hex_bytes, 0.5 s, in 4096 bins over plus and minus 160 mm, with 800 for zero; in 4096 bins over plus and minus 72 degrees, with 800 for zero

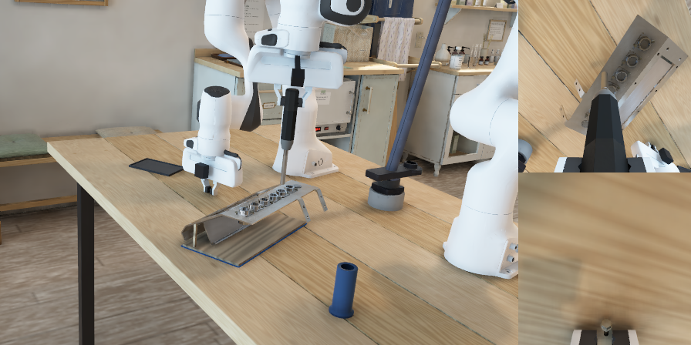R -88 581 1588, 0 100 -1, 77 -1 -63, 10. L 88 242 1239, 0 100 3, -100 0 -1, 28. Camera 595, 3 31 95, 100 -8 0

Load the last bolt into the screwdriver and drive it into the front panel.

800800800800800800FFF800800800800800800FFF
